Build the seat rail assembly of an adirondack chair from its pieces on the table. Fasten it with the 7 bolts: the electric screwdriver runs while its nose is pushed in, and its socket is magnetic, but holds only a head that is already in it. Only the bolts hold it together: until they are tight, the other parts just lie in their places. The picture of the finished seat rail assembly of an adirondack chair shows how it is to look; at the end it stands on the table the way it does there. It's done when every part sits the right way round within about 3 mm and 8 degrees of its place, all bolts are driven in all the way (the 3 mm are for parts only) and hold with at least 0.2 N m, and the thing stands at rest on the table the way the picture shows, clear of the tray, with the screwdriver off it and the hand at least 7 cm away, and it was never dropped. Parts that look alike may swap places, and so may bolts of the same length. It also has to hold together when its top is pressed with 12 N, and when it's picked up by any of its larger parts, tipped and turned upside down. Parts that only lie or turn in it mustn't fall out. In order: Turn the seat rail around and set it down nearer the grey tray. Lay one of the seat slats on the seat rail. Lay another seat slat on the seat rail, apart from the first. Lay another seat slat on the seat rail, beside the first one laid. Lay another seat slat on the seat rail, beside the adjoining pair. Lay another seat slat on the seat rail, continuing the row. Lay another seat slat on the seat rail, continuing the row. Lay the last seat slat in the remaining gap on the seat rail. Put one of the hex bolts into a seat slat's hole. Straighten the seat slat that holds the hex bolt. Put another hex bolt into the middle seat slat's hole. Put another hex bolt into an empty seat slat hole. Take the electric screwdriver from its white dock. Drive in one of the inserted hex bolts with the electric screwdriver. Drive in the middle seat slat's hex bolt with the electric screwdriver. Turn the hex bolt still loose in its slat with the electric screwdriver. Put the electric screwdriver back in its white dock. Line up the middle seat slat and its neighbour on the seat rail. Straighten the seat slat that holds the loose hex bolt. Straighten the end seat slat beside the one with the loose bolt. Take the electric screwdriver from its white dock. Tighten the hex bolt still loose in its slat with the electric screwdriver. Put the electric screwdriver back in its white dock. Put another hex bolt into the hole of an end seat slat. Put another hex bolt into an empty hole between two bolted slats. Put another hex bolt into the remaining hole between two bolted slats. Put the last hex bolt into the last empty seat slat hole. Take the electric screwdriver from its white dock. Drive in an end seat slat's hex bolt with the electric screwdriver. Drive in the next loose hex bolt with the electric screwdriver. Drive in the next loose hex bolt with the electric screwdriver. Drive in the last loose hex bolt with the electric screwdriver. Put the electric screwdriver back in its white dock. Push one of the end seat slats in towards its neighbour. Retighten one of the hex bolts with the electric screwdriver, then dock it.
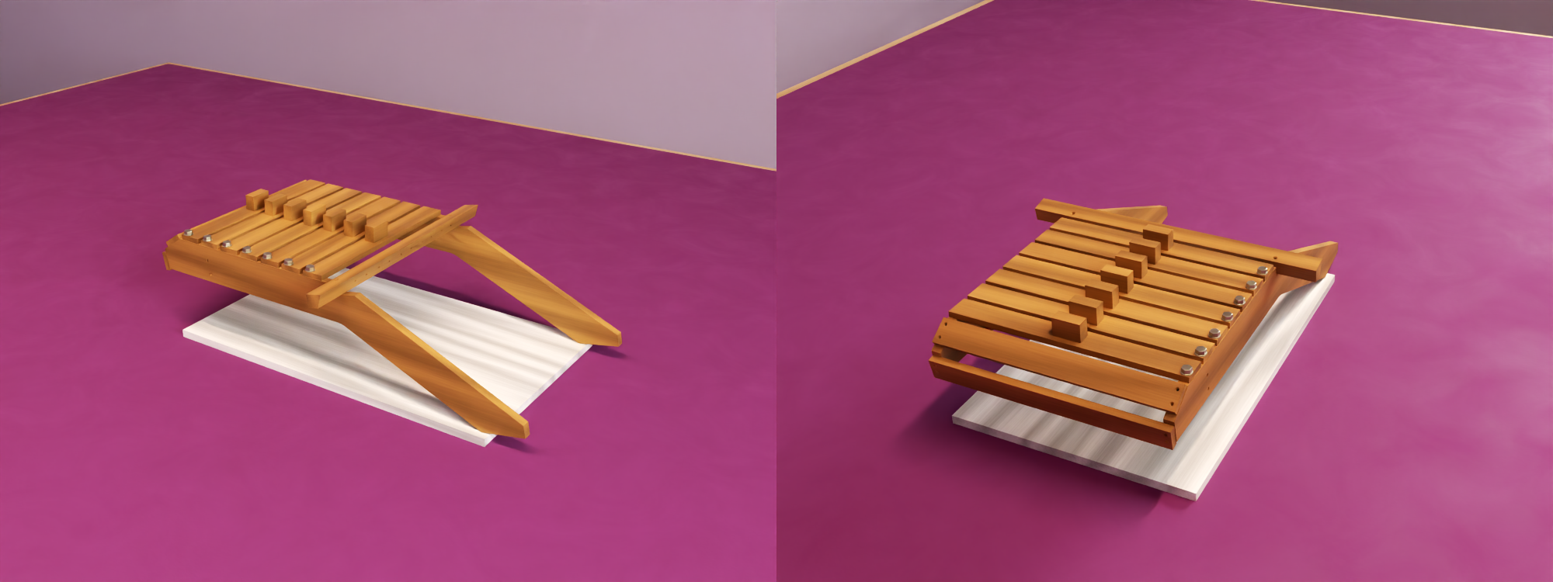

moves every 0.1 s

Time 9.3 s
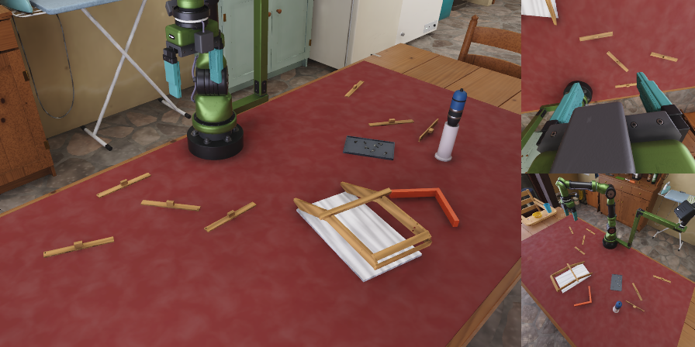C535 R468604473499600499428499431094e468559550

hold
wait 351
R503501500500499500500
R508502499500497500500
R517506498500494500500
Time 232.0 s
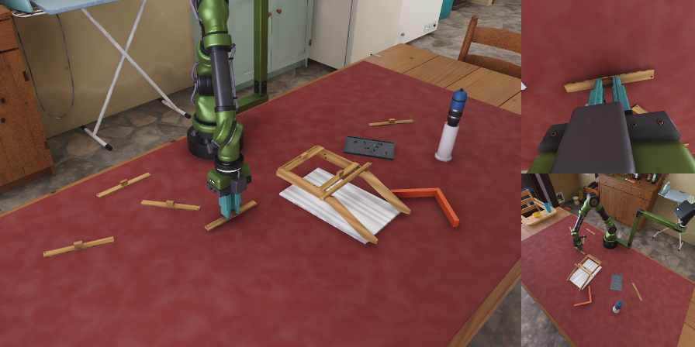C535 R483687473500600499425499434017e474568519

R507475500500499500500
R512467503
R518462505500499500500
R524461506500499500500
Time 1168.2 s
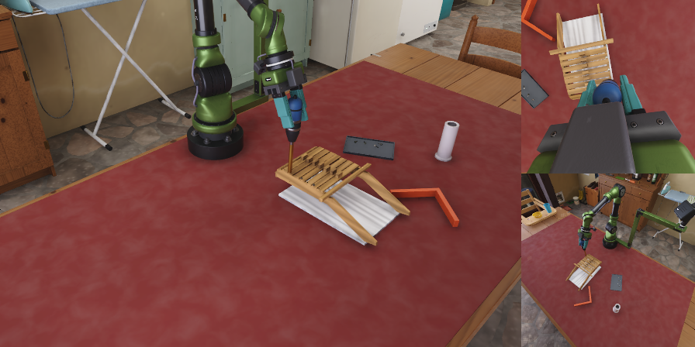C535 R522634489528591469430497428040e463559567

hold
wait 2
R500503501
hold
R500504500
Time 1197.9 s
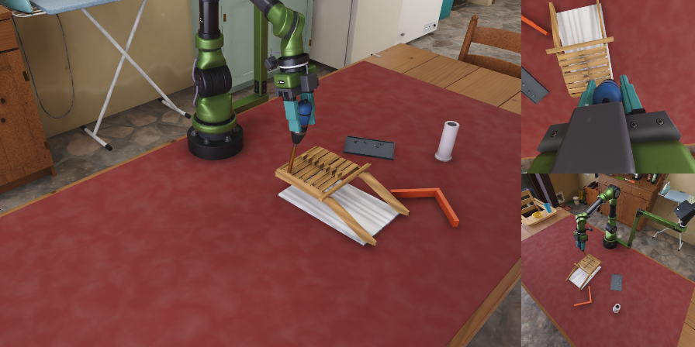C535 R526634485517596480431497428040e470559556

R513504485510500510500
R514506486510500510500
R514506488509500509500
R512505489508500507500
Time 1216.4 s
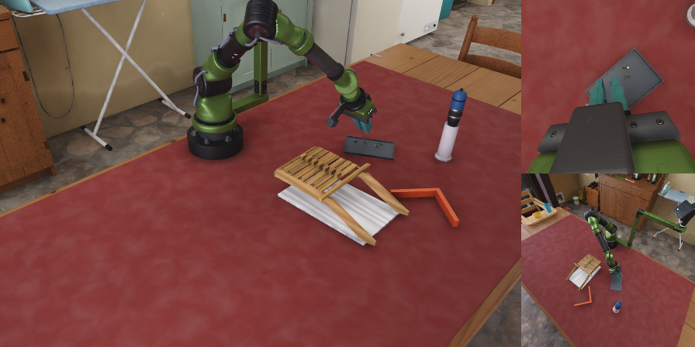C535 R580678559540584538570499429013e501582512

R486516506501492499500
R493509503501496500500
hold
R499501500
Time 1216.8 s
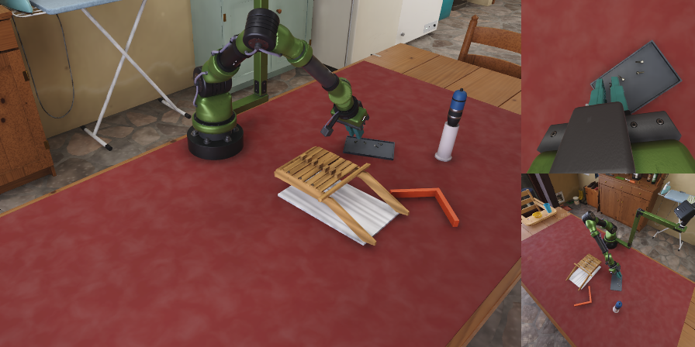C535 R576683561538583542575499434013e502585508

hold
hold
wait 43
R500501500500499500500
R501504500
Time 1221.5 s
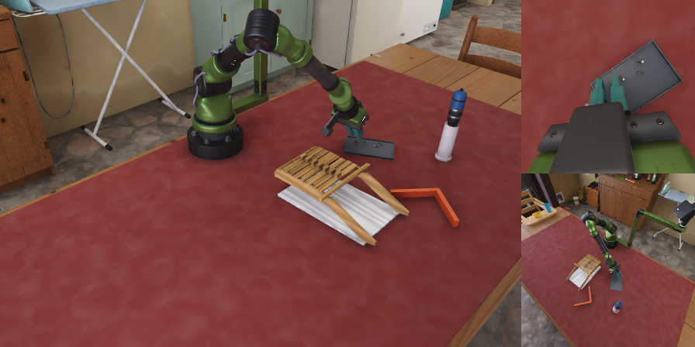C535 R576683561537583542576499435013e502586508

R501507500
R500509500500499500500
R500510500
R500508500
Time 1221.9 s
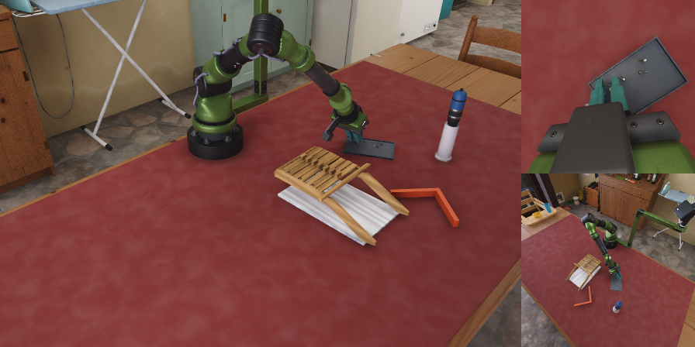C535 R576687561537583543576499436013e504588507

R500505500
hold
R501501499
R501502499499500500487
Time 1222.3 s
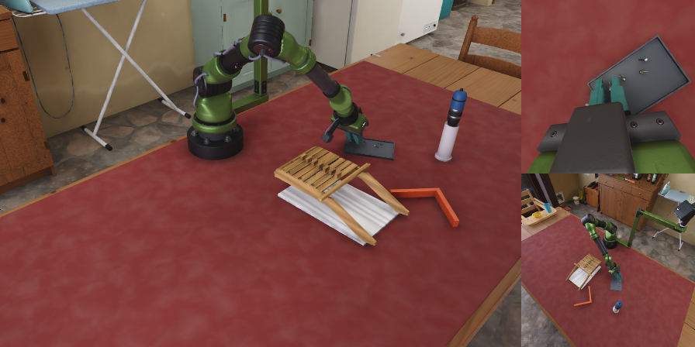C535 R576688561536583543577500436014e505588507

hold
hold
hold
hold
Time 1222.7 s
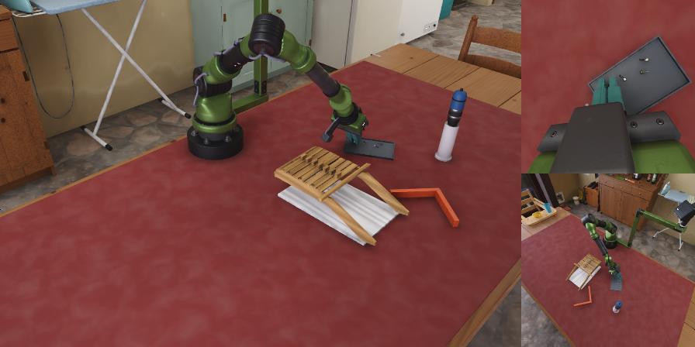C535 R576688561536583543577499436006e505588507

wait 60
R500501500
R500499499
R501496497500502500500
R504490491498507502500
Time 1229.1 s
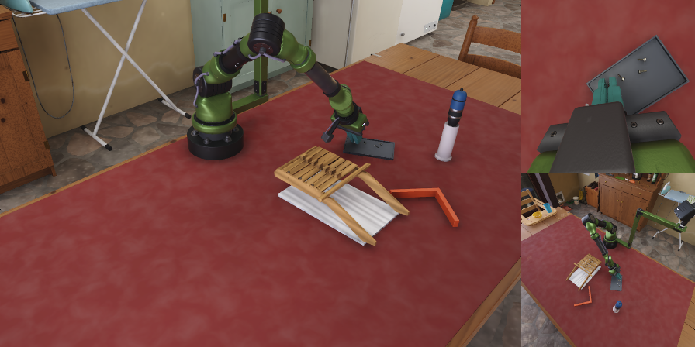C535 R577687560537583542576499435006e504588508

R507486483496513505500
R508482471494521508500
R508480461493528511500
R507478454493534513500
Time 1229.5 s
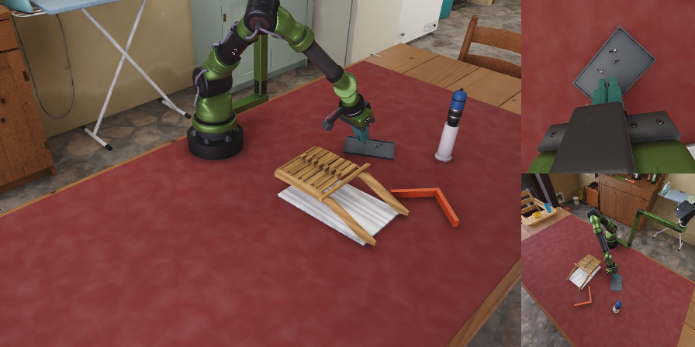C535 R580680548537590524554501416006e502577519

R505478451494537515500
R500476451496538516500
R495475452498538517500
R490477453501538517500
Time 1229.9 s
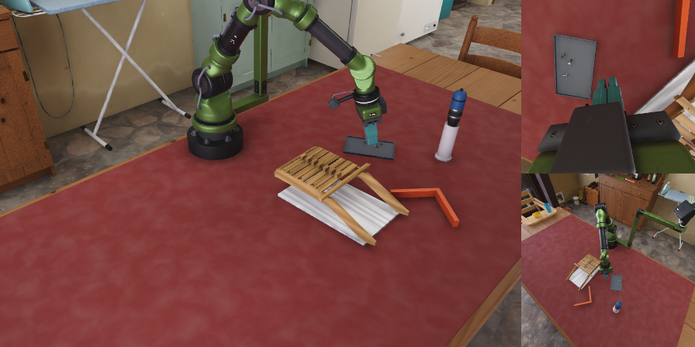C535 R580670528522598502501502400006e502571531

R485478453503538517500
R482479454505538516500
R481480456507538515500
R480483459510537514500
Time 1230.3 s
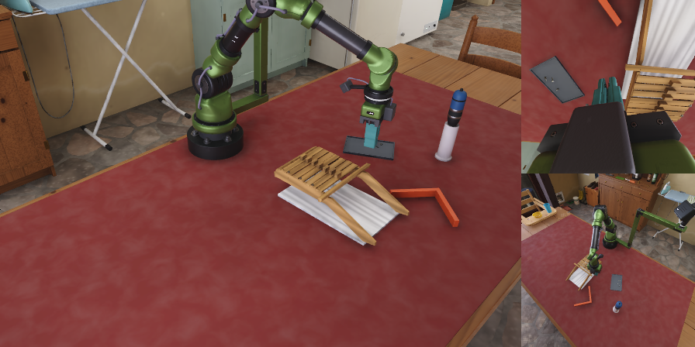C535 R574661510502600502452503412006e504573528

R478485461512537512500
R476487464513538510500
R474488466515538508500
R472492467516538506500
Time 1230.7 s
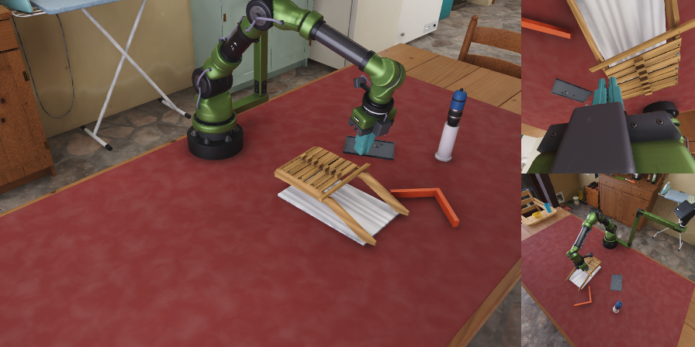C535 R562654492493596526409504459006e505578519

R470496466516537504500e483509472
R468502468516537502500
R467507471517538499500
R466515475516538497500
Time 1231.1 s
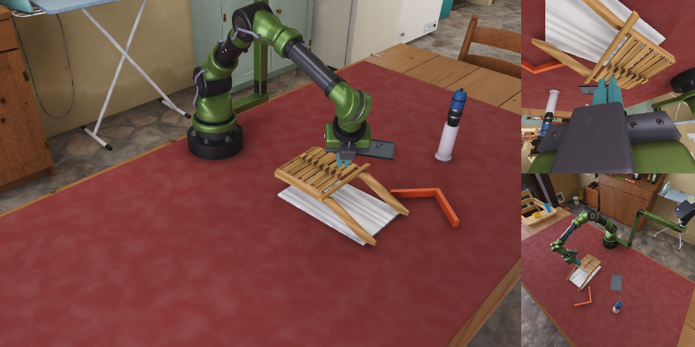C535 R549655479512587548401505515006e496581509

R466520479515536495500
R471523485513533494500
R477522489510528494500
R484517493507520495500
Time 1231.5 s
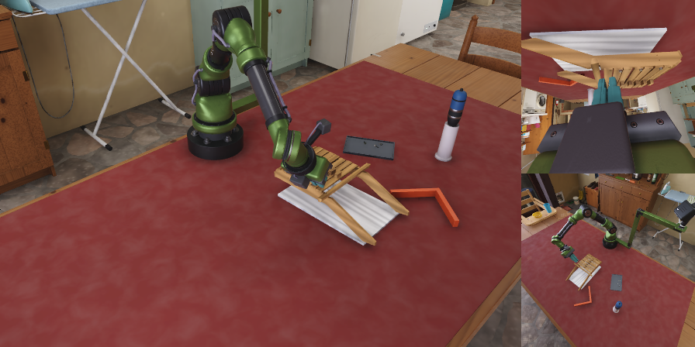C535 R536664472543574551421505560006e485581504

R490511495504512497500
R496506497501506499500
hold
R500500501500500500500
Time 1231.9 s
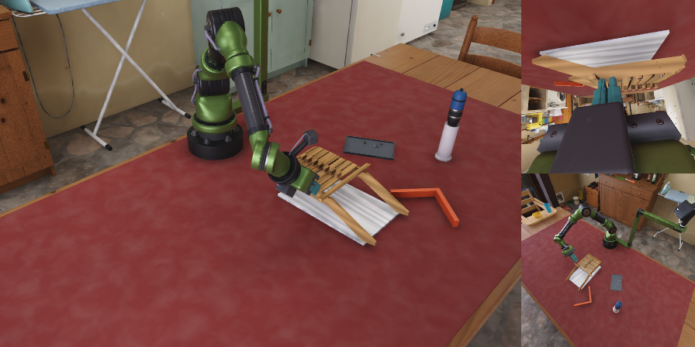C535 R534667470552571548429505570006e482581503

R500500501
hold
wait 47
R500499500501500501500
R501498501502500502500
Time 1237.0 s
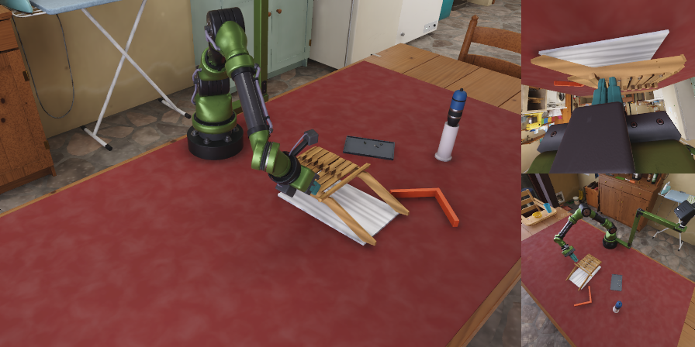C535 R534667471551571548428504570006e482582503

R503499503
R505501504
R504502504
R502502503
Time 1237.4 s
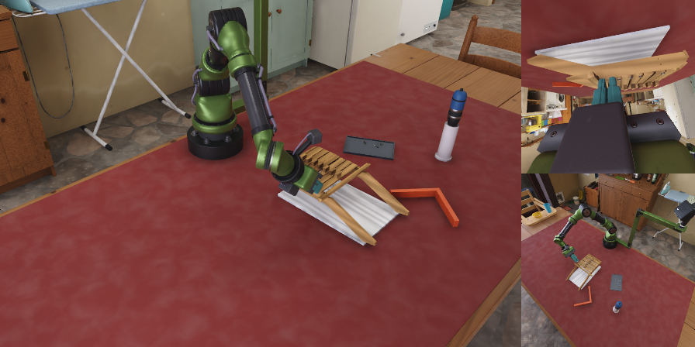C535 R535667472550571549428502570006e483582503

R501502501
hold
R500501500
hold
hold
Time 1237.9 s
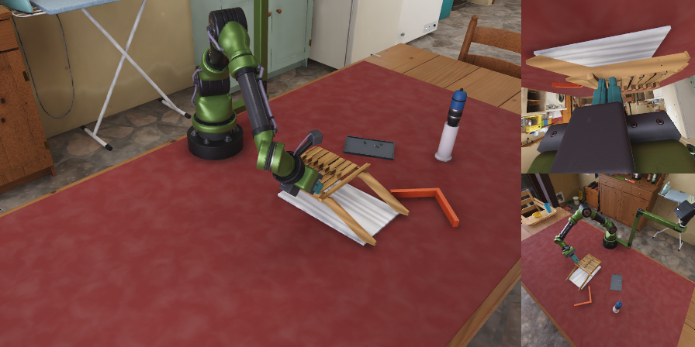C535 R535668472550571549428503570006e484582503

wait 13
R500501501
hold
R501501502
hold
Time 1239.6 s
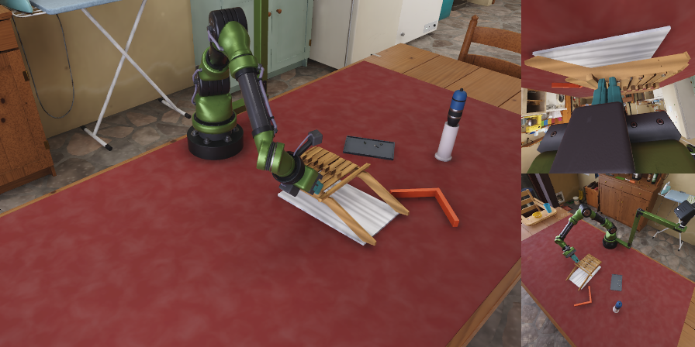C535 R535668473550571549428502570006e484582503

hold
hold
hold
hold
hold
hold
hold
hold
hold
hold
hold
hold
hold
hold
hold
hold
hold
R500500499
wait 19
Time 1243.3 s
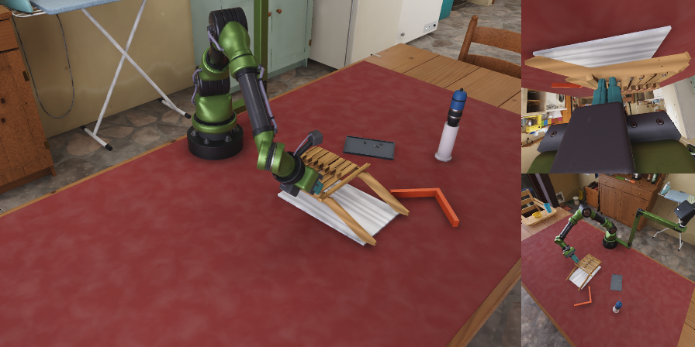C535 R535668473550571549428503570006e484582503

R500502500
R500503501
R500503501
hold
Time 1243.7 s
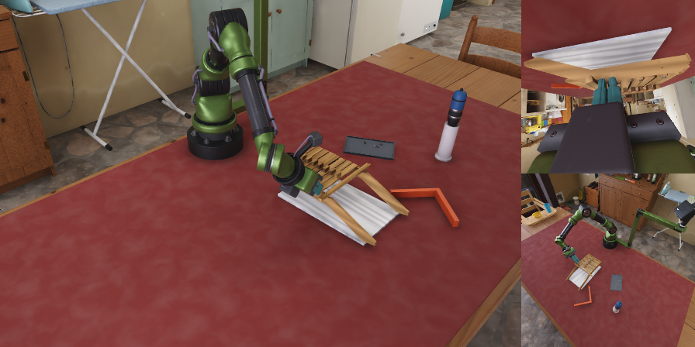C535 R535669473550571549428503570006e484582503

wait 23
R502500500
R503501500
hold
hold
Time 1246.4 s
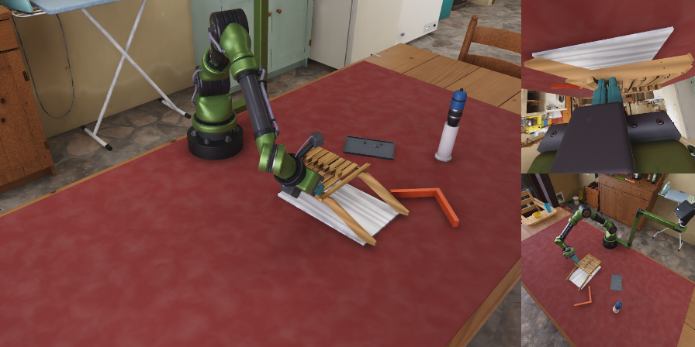C535 R536669473550571549428503570006e484582503

hold
hold
hold
hold
hold
hold
hold
hold
hold
hold
hold
hold
hold
hold
hold
hold
hold
hold
hold
hold
hold
hold
hold
R500500499
R499500499
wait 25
R501500500
hold
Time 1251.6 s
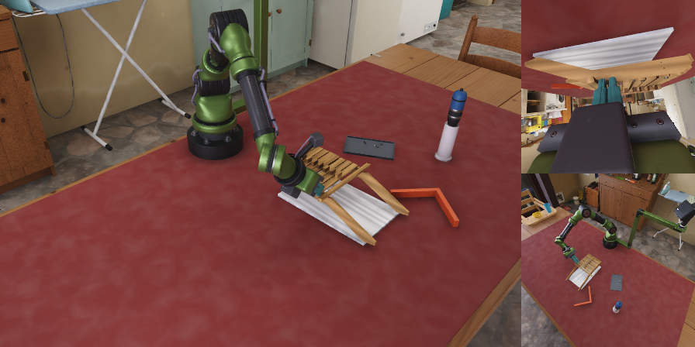C535 R536669473550571549428503570006e484582502

hold
hold
hold
hold
hold
hold
hold
hold
hold
hold
hold
hold
hold
hold
hold
hold
hold
hold
hold
hold
hold
R500499501
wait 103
R500500500500500500514
R500500500500500500504
hold
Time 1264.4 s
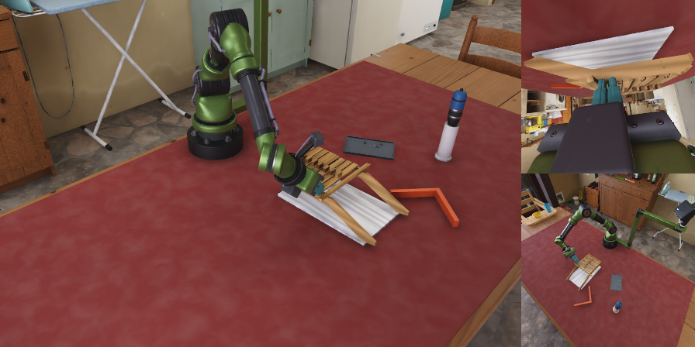C535 R536669473550571549428503570006e484582503

hold
R499498500
R498496499
R496493498
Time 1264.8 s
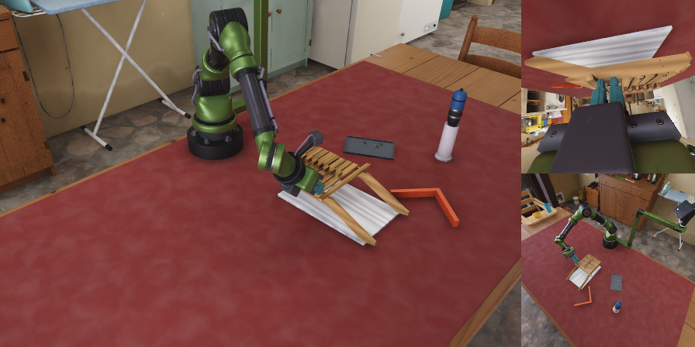C535 R536668473550571549428503570010e484582503

R495489499499497500500
R493484501498492502500
R492479507496485503500
R491477516493477504503
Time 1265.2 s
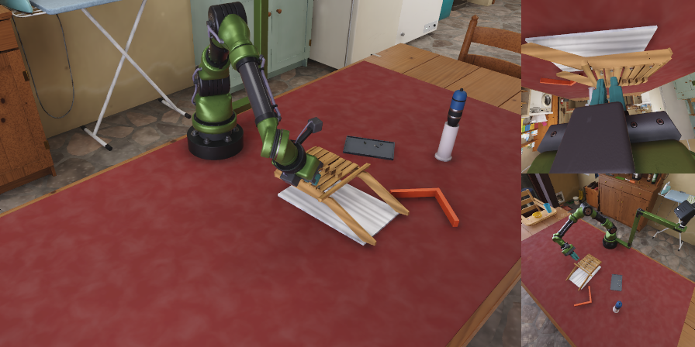C535 R532661474540575553418503557010e483579505

R490477524491470505500
R490478530489466505500
R491480534488463504500
R493482536487462503500
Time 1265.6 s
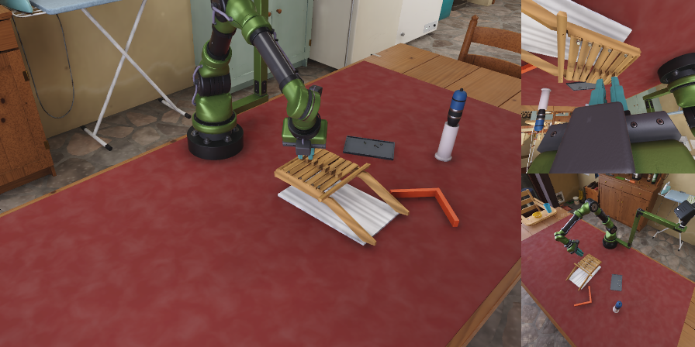C535 R529652485512584552401503517013e485572515

R496485537487462501500
R498489538487462499500
R502494537488462496500
R508499536488462495500
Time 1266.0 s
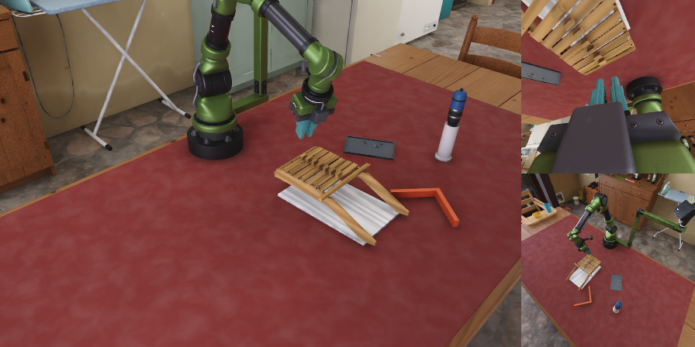C535 R528647501488593534408503461013e484564531

R512503535489463493500
R514507534490463492500
R517510534491463490500
R521512534493463489500
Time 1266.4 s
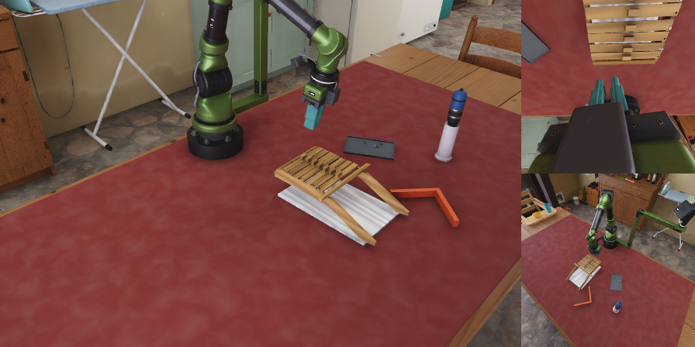C535 R536651518488599509449502414013e481561543

R523514533495463488500
R525515533496463488500
R527516532498463487500
R527516531500463486500
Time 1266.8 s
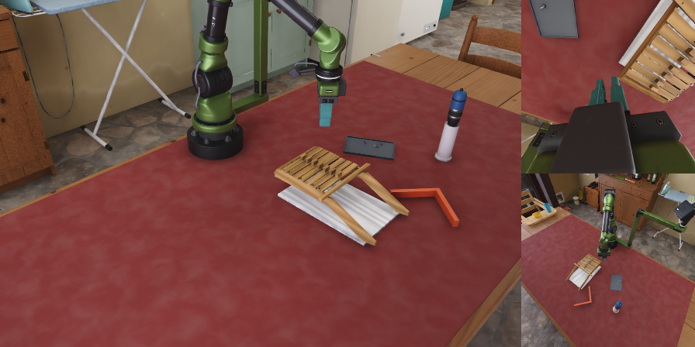C535 R547657532504600501503501400013e480560548

R527516530502463486500
R528517530503463487500
R530519528505463487500
R531522525507463488500e525513465
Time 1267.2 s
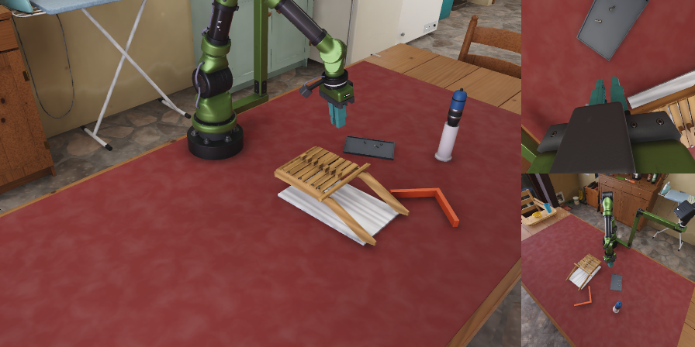C535 R559665544519597513555500417013e485562543

R531523523509463489500
R532524523510463490500
R532524522511463492500
R530524520512463493500
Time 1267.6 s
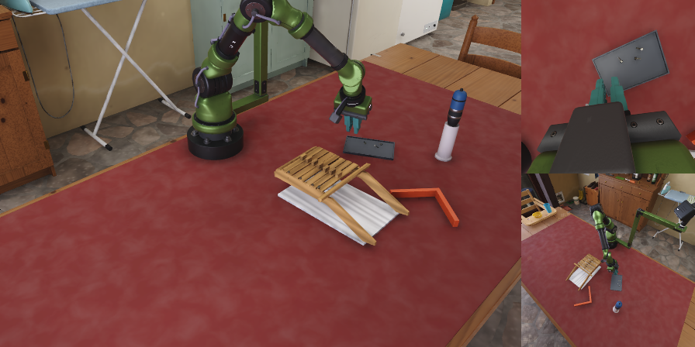C535 R573675554517591537591500459013e500573523

R527522515512466495500
R524518511511471497500
R518513507508478498500
R511509504506485499500
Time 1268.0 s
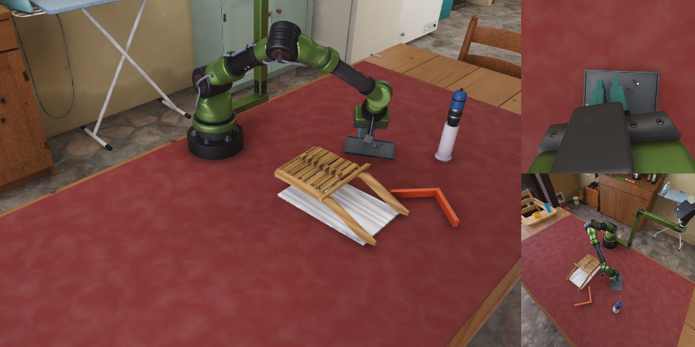C535 R581682558503585553600500494013e515593511

R506506501503492500500
R502503500501497500500
hold
hold
hold
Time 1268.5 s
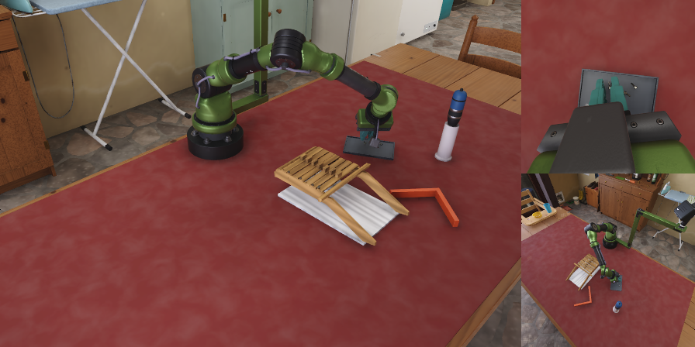C535 R582684559499583555600500502013e517597510

hold
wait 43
R500502501
R499505502500499500500
R499508502
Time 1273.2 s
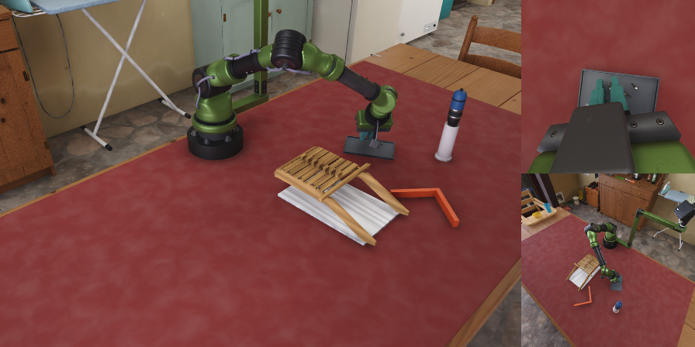C535 R582685559499583555600500502013e518598510

R500509501
R500507500
R500504500
R500503500
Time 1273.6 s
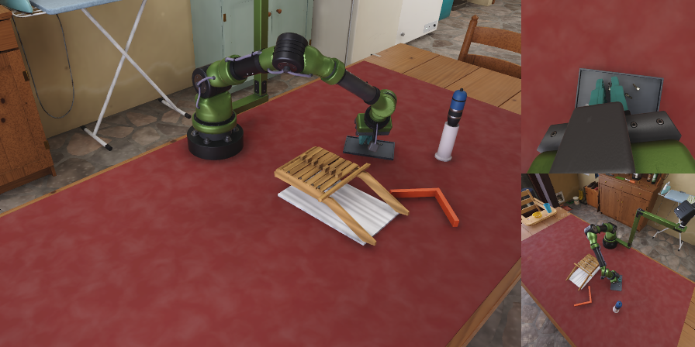C535 R582688559499583555600500502013e518599510

hold
hold
R500501500500500499487
hold
hold
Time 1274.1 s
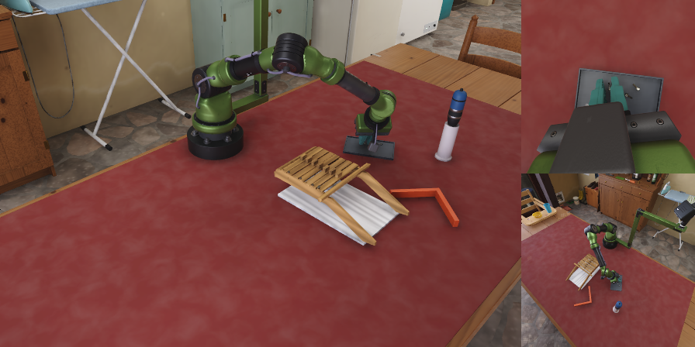C535 R582688559499583555600499502013e518599510

hold
hold
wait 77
R500499500
R500496499499501500500
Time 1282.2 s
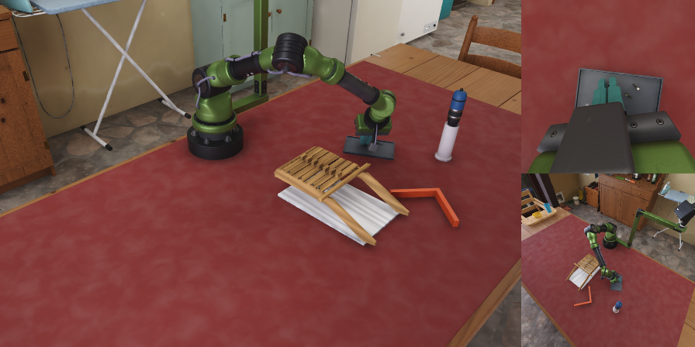C535 R582687559500583555600499502006e518599510

R499490497498505501500
R497484493496511501500
R494480487493519501500
R491478481491526502500
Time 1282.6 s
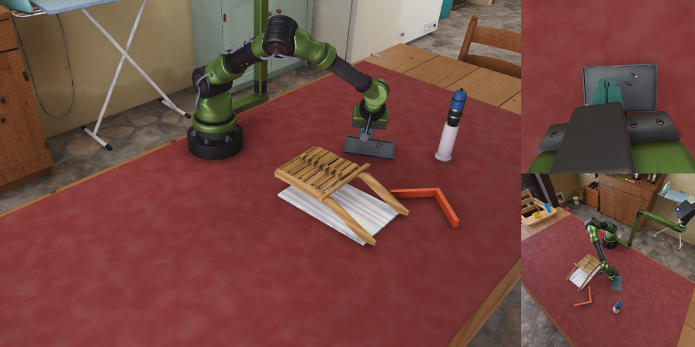C535 R580680555510587548598500481006e513590512

R488478476490531504500
R485478473489535505500
R483478471488537507500
R482478471489537509500
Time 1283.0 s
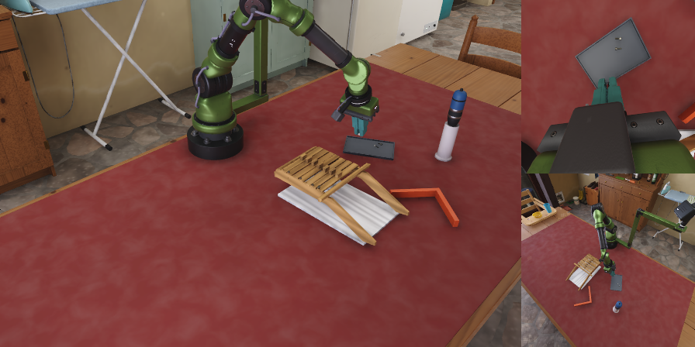C535 R575672545521594528580500440006e500572525

R481479470491537511500
R480480470493538511500
R478481471494538512500
R477481471496537513500
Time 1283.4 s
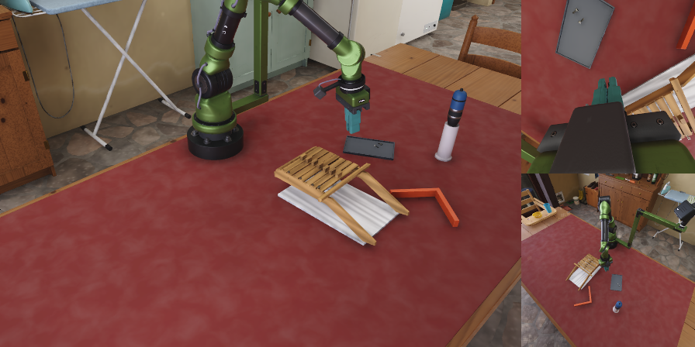C535 R565662531513599505530501404006e492565538

R477482470498537514500
R478484470499537514500
R478485471501537514500
R477486471503537514500
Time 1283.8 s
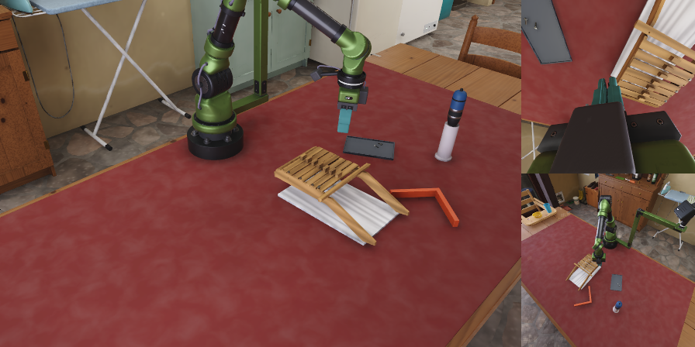C535 R555655518495600503475502403006e491564539

R476488471505538513500
R475490471507537512500
R475491472508537510500
R475492472509537509500
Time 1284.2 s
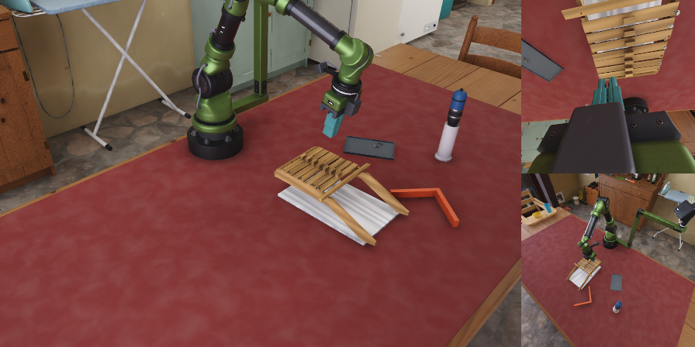C535 R546651507485597517432502427006e492566534

R477496473511537508500
R479500473512537507500
R481504473512537505500
R482508472512537503500
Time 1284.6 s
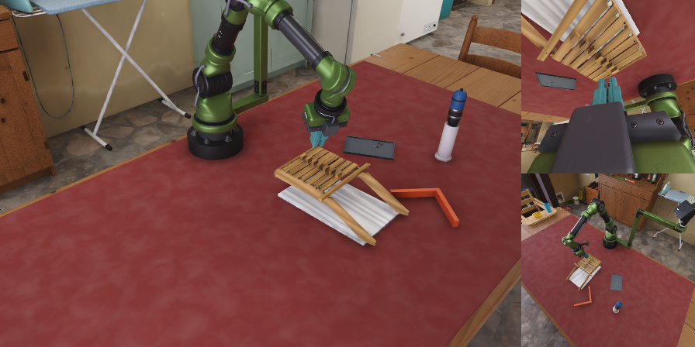C535 R536650496492591540403503474006e492569525

R483512473513537501500
R484515474513537499500
R486519476512537497500
R489523479512536496500
